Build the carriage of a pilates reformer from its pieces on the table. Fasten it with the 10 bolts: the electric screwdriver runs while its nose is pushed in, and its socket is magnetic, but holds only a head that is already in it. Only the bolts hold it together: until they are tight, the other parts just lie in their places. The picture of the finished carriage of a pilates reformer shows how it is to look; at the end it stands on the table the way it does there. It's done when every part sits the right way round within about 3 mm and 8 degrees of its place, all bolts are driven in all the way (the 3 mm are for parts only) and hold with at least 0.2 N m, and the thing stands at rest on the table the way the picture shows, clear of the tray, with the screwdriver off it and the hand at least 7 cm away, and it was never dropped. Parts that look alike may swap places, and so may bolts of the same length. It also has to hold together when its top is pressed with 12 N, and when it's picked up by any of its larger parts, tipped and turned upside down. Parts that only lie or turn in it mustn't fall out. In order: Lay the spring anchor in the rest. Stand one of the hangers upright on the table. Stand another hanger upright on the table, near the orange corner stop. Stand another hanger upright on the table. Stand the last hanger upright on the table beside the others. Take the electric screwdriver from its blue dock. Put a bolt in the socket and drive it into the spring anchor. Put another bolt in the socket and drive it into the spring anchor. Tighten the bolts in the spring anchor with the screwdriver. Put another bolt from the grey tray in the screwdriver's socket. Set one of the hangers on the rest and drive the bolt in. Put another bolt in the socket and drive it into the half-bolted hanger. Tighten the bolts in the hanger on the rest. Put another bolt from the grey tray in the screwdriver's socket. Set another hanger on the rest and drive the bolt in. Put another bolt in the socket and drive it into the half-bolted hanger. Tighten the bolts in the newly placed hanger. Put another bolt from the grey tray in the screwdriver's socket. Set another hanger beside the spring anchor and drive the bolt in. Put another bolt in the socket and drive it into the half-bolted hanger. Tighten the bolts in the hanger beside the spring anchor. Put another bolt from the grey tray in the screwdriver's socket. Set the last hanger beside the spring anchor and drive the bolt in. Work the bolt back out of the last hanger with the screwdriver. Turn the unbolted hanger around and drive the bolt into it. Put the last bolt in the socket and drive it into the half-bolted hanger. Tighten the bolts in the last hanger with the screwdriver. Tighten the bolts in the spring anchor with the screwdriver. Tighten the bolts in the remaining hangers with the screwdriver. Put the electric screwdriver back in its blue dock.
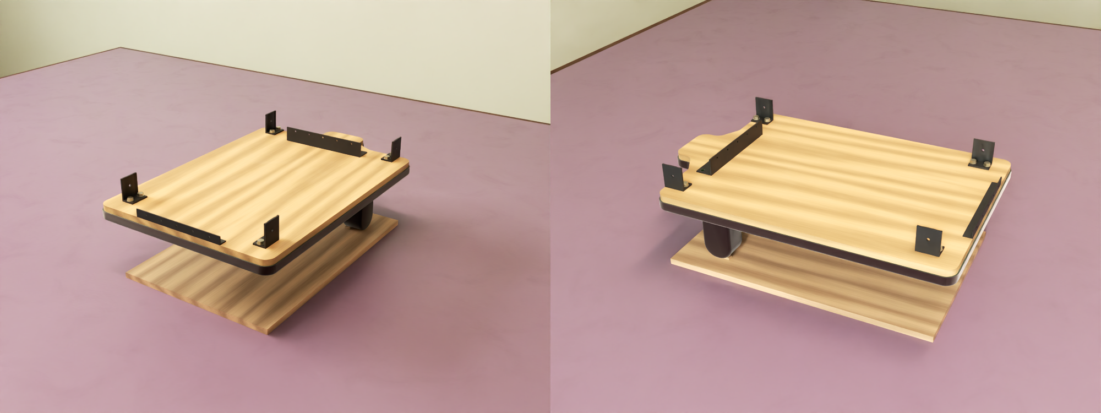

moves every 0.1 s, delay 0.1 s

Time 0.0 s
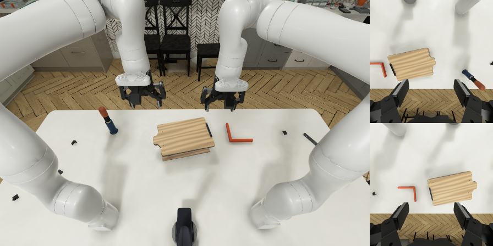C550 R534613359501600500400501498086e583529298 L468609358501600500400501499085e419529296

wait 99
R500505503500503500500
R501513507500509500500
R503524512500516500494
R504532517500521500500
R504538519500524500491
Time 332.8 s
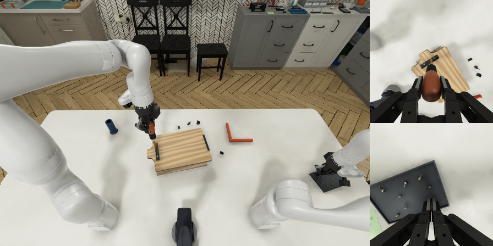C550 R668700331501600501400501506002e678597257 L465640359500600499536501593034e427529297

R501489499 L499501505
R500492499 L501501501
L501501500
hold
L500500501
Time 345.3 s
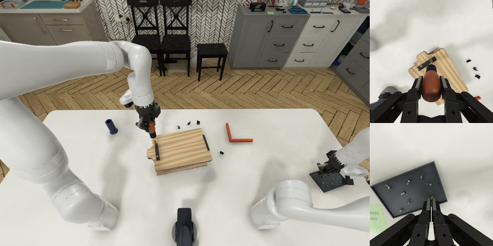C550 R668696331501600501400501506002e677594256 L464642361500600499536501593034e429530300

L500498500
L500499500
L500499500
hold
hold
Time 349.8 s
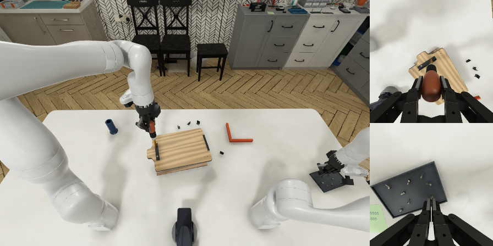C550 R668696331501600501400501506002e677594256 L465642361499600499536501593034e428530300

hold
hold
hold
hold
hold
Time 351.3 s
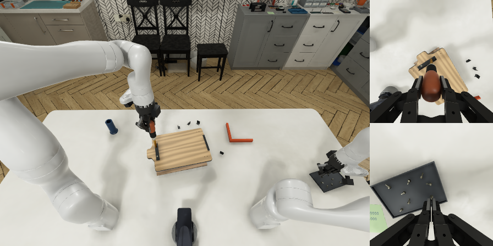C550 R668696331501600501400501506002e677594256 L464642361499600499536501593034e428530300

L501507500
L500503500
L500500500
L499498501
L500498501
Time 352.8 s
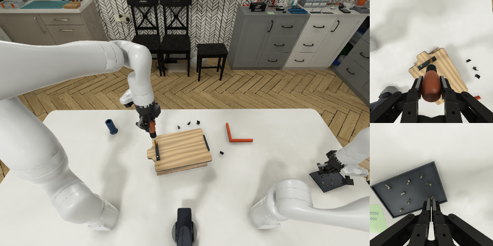C550 R668696331501600501400501506002e677594256 L465642361500600499536501593034e429530300

hold
hold
hold
hold
hold
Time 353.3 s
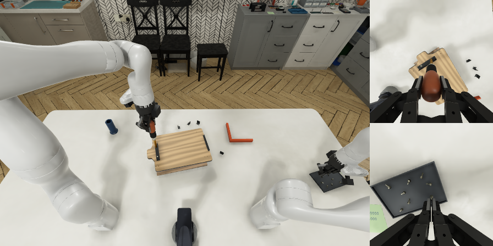C550 R668696331501600501400501506002e677594256 L465642361500600499536501593034e429530300

hold
hold
hold
hold
hold
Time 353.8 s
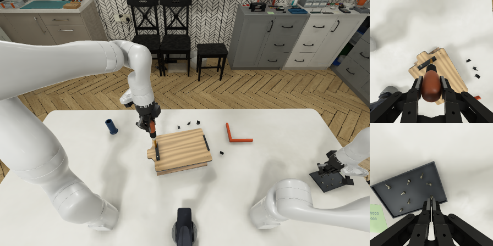C550 R668696331501600501400501506002e677594256 L465642361500600499536501593034e429530300

hold
hold
hold
hold
hold
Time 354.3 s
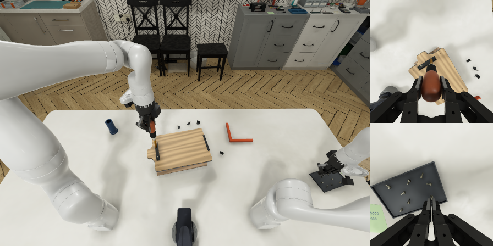C550 R668696331501600501400501506002e677594256 L465642361500600499536501593034e429530300

hold
hold
hold
hold
hold
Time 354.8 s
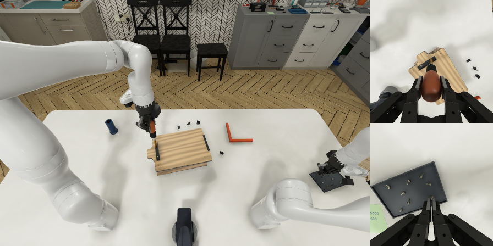C550 R668696331501600501400501506002e677594256 L465642361500600499536501593034e429530300

hold
hold
hold
hold
hold
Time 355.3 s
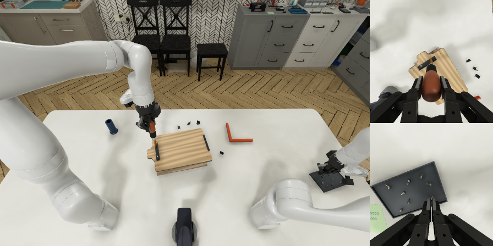C550 R668696331501600501400501506002e677594256 L465642361500600499536501593034e429530300

hold
hold
hold
hold
hold
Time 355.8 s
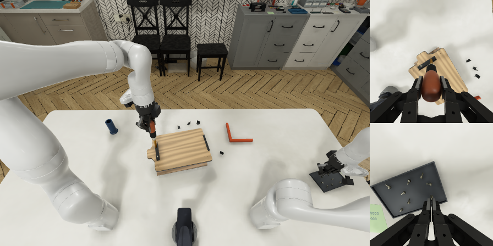C550 R668696331501600501400501506002e677594256 L465642361500600499536501593034e429530300

hold
hold
hold
hold
hold
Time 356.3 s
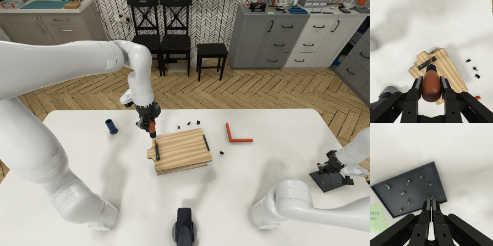C550 R668696331501600501400501506002e677594256 L465642361500600499536501593034e429530300

hold
hold
hold
hold
hold
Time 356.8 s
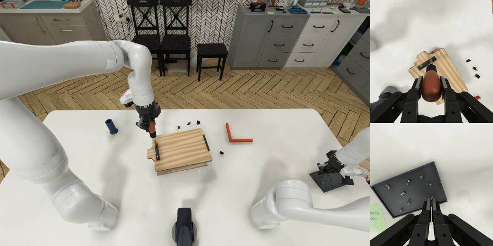C550 R668696331501600501400501506002e677594256 L465642361500600499536501593034e429530300

hold
L500502500
L500506500
L500507500
hold
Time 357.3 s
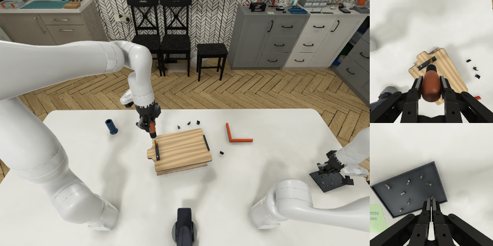C550 R668696331501600501400501506002e677594256 L465642361499600499536501593034e429530300

L500502500
L500498500
L500497500
L500496501
hold
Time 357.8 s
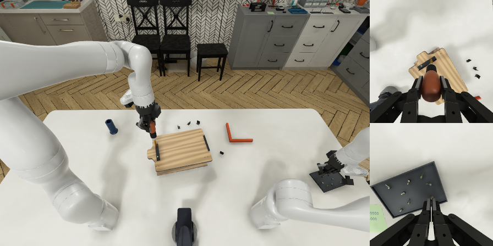C550 R668696331501600501400501506002e677594256 L465642361500600499536501593034e429530300

hold
hold
L500498500
hold
hold
hold
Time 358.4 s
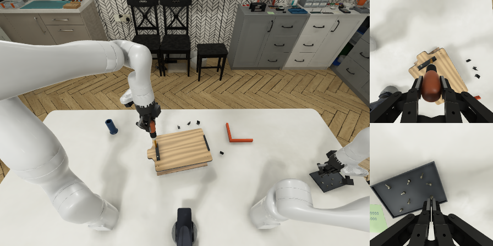C550 R668696331501600501400501506002e677594256 L465642361500600499536501593034e429530300

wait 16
L500500500
L500504500
L501507500
hold
L500503500
L500501499
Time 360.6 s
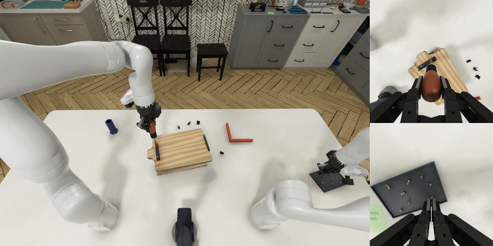C550 R668696331501600501400501506002e677594256 L465642361499600499535501594034e429530300

L499499499
L499498500
hold
L500498501
hold
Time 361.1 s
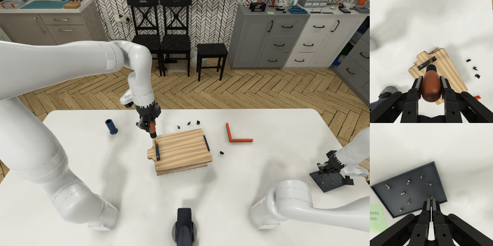C550 R668696331501600501400501506002e677594256 L465642361500600499536501593034e429530300

hold
hold
hold
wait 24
L500500500501498500500
L501499500501496500500
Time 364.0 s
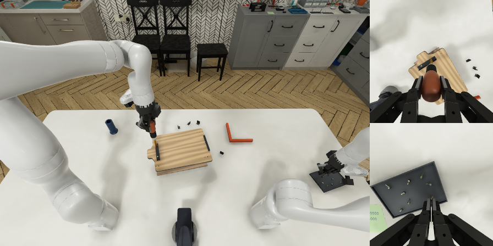C550 R668696331501600501400501506002e677594256 L465642361500600499536501593034e428530300

L501498500501495500500
hold
L500496501500501500500
L500495501
L500495500501499500500
